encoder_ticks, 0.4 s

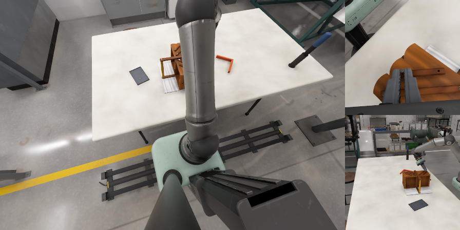R joints -2 38 -37 91 30 100 5, 457 -113 183, -42 50 -76, 75 66 1, 6. Torso joints 432. Base. Camera -11 134 660, 39 -11 -91, -28 -96 0
2025,2478,1623,3084,2392,3185,2105,6,432,0,0,2048

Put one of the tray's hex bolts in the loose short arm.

2020,2476,1616,3082,2393,3191,2105,0,422,0,0,2048
